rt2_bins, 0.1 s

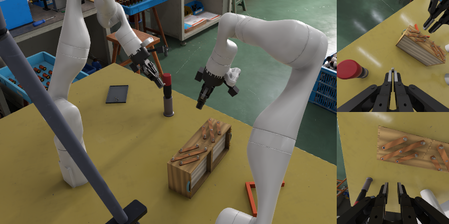R 462 82 230, -11 31 -95, -94 -34 0, 20. L 473 309 216, 12 -63 -77, -77 -55 33, 3. Camera -348 -544 945, 57 56 -60, 68 -73 -4

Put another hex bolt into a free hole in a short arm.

0 128 128 128 128 128 128 195 127 113 126 121 119 123 244
